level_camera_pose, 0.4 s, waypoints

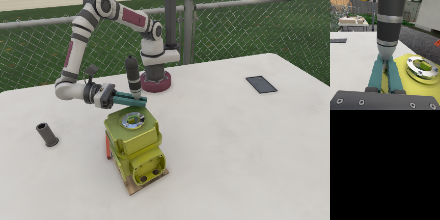R -83 355 452, 98 15 -12, -12 1 -99, 10. Camera 561, -2 65 76, 100 4 0
R479589363598515488488501401010

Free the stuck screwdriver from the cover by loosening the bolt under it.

R479589363598515488488501401000
